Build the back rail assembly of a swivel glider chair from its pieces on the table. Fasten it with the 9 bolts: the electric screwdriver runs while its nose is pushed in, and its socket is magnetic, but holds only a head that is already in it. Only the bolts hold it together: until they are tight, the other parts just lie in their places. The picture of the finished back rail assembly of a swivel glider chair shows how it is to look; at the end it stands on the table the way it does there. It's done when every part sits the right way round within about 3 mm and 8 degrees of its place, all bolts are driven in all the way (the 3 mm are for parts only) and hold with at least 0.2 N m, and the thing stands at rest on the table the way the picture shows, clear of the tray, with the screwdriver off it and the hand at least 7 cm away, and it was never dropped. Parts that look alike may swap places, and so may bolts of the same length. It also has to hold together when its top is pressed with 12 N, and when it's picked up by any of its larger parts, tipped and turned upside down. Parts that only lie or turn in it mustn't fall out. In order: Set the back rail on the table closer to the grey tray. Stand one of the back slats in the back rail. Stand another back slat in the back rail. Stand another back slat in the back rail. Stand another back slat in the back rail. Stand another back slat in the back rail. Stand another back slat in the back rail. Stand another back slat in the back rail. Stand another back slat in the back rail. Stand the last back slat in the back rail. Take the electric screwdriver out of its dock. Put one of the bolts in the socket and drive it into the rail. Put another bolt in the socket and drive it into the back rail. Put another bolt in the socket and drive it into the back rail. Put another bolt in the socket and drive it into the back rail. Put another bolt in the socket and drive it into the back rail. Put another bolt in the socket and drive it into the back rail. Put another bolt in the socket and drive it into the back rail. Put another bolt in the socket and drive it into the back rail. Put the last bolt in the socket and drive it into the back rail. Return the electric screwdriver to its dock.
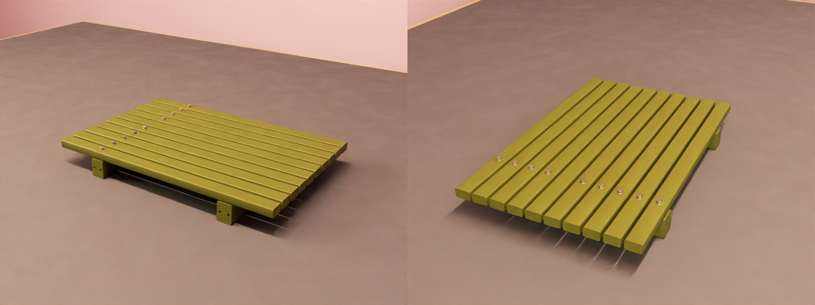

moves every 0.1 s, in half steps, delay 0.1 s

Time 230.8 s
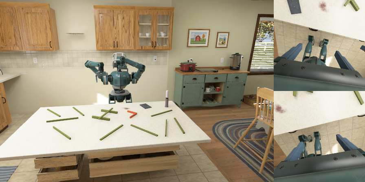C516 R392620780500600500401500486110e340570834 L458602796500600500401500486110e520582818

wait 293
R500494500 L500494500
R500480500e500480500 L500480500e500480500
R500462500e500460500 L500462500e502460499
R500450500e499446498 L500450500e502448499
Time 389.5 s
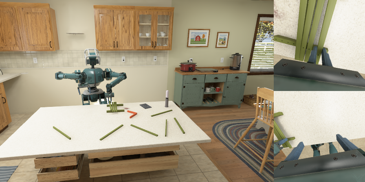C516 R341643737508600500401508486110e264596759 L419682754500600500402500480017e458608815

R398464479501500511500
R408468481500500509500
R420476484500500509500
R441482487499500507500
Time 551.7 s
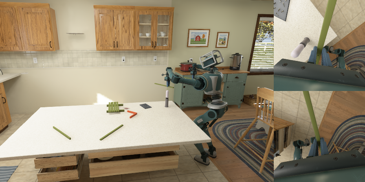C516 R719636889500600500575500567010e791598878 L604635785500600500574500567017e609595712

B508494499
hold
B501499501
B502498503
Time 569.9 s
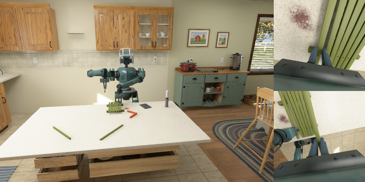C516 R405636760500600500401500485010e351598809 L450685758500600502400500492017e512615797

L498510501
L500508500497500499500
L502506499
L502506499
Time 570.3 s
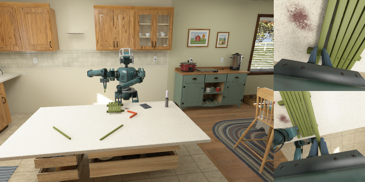C516 R405636760500600500401500485010e351598809 L450687758500600500400500492017e511615797

hold
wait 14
L502500499
L503500501
hold
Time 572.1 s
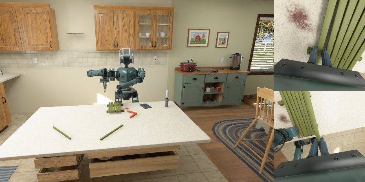C516 R405636760500600500401500485010e351598809 L450687758500600500400500492017e512616797

hold
L500500500500500500500
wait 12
L500500500500500500515
L500500500500500500506
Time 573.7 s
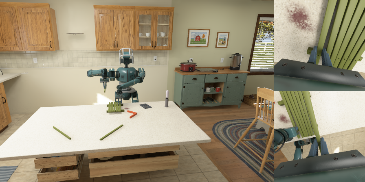C516 R405636760500600500401500485010e351598809 L450687758500600500400500492017e512616797

hold
hold
L500498500499496507500
L502496499497490517500
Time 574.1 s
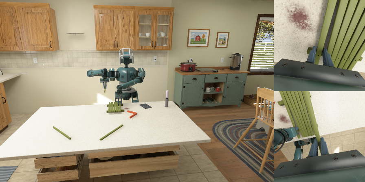C516 R405636760500600500401500485010e351598809 L450687758500600500400500492023e513616797

L504494498496488526500
L503494501497494532500
L501494502496498535500
L502496499495500533500e565512503
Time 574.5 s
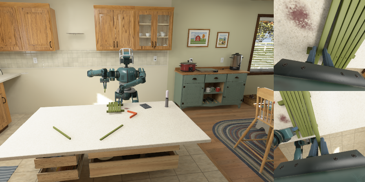C516 R405636760500600500401500485010e351598809 L451686758480598497403480487023e527617797

L499498498497500523500
L495500498499500512500
L488500499
L486502498
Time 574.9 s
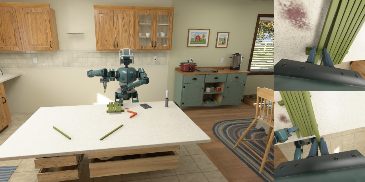C516 R405636760500600500401500485010e351599809 L450686758467594495407466487023e532619797

L486500498
L488500499
L492498502
L496500500
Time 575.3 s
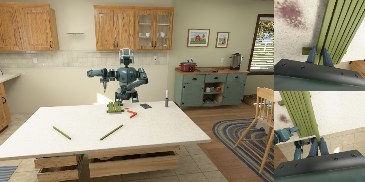C516 R405636760500600500401500485010e351599809 L447686758467594495407466487023e529619797

hold
L499500498
hold
hold
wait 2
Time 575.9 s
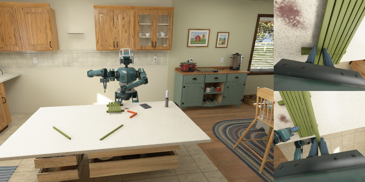C516 R405636760500600500401500485010e351599809 L447686757467594495407466487023e529619797

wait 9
R502500499 L500498500
R513502499501500497500 L505488502
R526506495501500493500 L510470502
R549508491501500488500 L507444501
R567510487501500484500 L507424501501500502500
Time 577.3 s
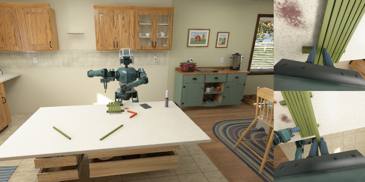C516 R411637759504600501401505485010e353599806 L448679758467594495407466487023e531615797

R583512484502500479500 L528420503501500506500
R592514480503500477500 L555426505498500510533
R597514477504500476500 L577434509497500512500
R596514478504500476500e541506464 L584438510500500513500
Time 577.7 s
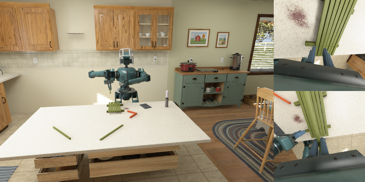C516 R427640755518598503403518486010e360601799 L456665759462592494409461487033e545609799

R594514479502500475500 L586442509500500513500
R592514480502500475500 L585442507500500513500
R593514482504500474500 L585442507500502513500
R594514484504500476500 L585440507500502513500
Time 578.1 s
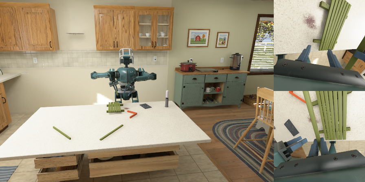C516 R447643751535594505407535486010e369604792 L474652760453588493413452487056e564607808

R594516485503500477500 L587440507498500514500
R594518485502500475500e544520476 L588442504498500514500
R593524488502502475500 L587446502500500513500
R589532492504502474500 L582452502500500513500
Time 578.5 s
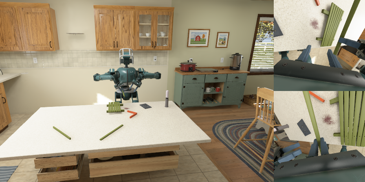C516 R467646748551586508415551487010e379609786 L492640762444582491419443489056e578606819

R578544497504500474500 L571474501499500516500
R564550500503500477500 L552496498498500519500
R543552502502500481500 L518526496499500516500
R526546504502500486500 L486544493499500512500
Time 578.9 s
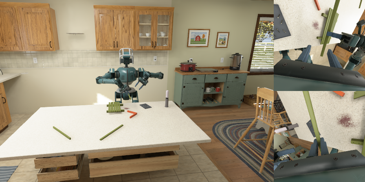C516 R483656747565576510425565489010e385619784 L506635762434574490426433489056e585611827

R514532502499500489500 L475542494499500507500
R512520501499500494500 L481526498500500504500
R507510501 L491512500
R503504501
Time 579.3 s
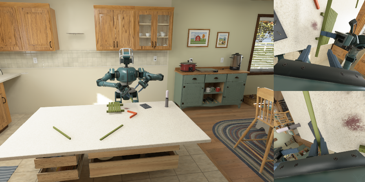C516 R486662748569571510430570489010e386624784 L502643761430571490430430490056e584615826

hold
hold
hold
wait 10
L496504502500500500486
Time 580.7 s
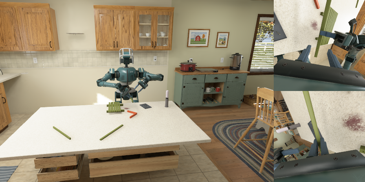C516 R486662748569571510429570489010e386624784 L501643761430571490430430490056e584615826

L487510506
L475520512
L462532517
L457538522
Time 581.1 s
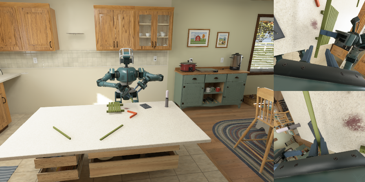C516 R486662748569571510429570489010e386624784 L497647763430571490430430490042e583617825

L459536521
L467530515
L478520510
L488514508
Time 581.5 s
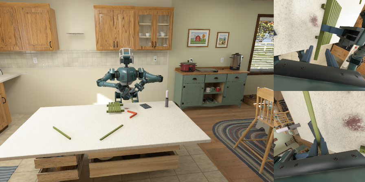C516 R486662748569571510429570489010e386624784 L490654766430571490430430490042e582619824

hold
L500502500501498502500
hold
L500498500500500500500
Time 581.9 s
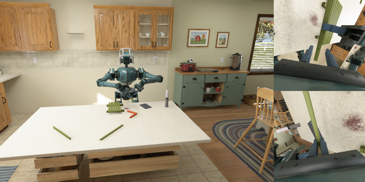C516 R486662748569571510429570489010e386624784 L489654767430571490430429489042e582620824

hold
hold
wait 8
L499502498
L490510498
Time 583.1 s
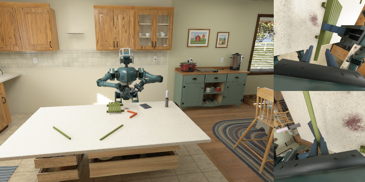C516 R486662748569571510429570489010e386624784 L489654767430571490430429489042e582620823

L481518498
L476520496
L474520496
L478520499
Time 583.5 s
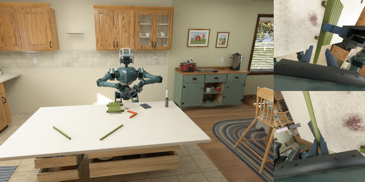C516 R486662748569571510429570489010e386624784 L484658766430571490430429489042e579621821

L485518500
L493510499
hold
hold
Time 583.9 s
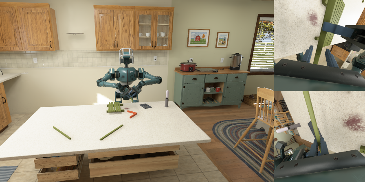C516 R486662748569571510429570489010e386624784 L482661766430571490430429489042e578623820

L500500500500500500460
L500500500500500500460
L500500500500500500463
hold
hold
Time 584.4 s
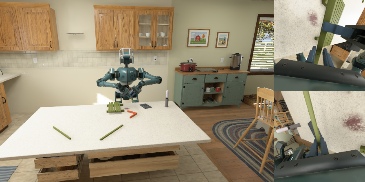C516 R486662748569571510429570489010e386624784 L482661766430571490430430489018e578623820

hold
hold
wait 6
R500500500500500500526
hold
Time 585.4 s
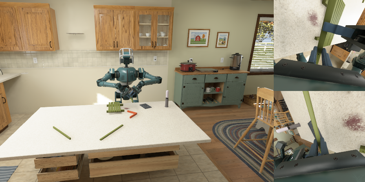C516 R486662748569571511429570489012e386624784 L482661766430571490430430489017e578622820

hold
hold
hold
hold
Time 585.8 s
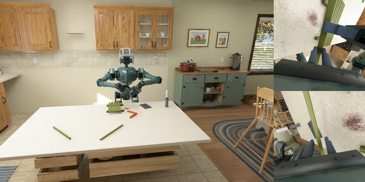C516 R486662748569571511429570489036e386624784 L482661766430571490430429489017e578623820

R500500500499502498524
R493492499
R484484499500500500500
R472468495
R461458491
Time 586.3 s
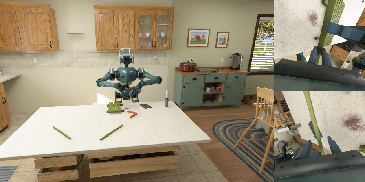C516 R484660748570571510430570489060e383622785 L482661766430571490430429489017e578623820

R457456493
R461462496
R471474498
R481482498
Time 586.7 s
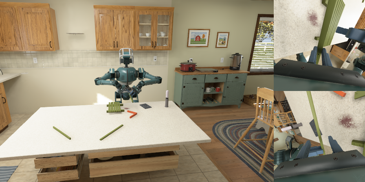C516 R476651746570571510430570489060e377619787 L482661766430571490430429489017e578623820

R491490500
hold
hold
hold
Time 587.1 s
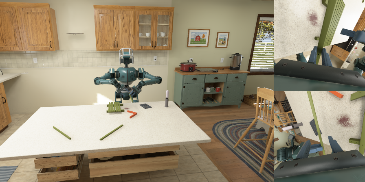C516 R474650746570571510430570489060e377619787 L482661766430571490430429489017e578623820

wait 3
R496500500501500502540 L496500500498500496500
R480496500501500506540 L487504495499500489500
R458492504497500512540 L470512492503502477500
R432486511497500521536 L450524488504504461500e424454434
R411482517495500528500 L434530486504504446500
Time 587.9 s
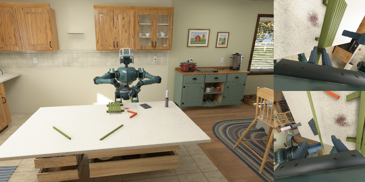C516 R468649747565576509425565489087e373615789 L478663765439579492422438489017e569617811

R397480521495500533500 L424534484506504436500
R392482523496500535500 L424540484508504435500
R391478521496500535500 L426542483507504438500
R391478521494500536500 L440544488505504449500
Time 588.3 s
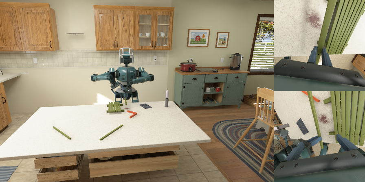C516 R446645751545589506412545488109e363607796 L462670761479598497403479490017e535608797

R398472531496496535500 L465552492508502465500
R402468536498492534500 L493554490511498482500
R396474523496496535500 L496538495
R402474521497498532500 L498520496
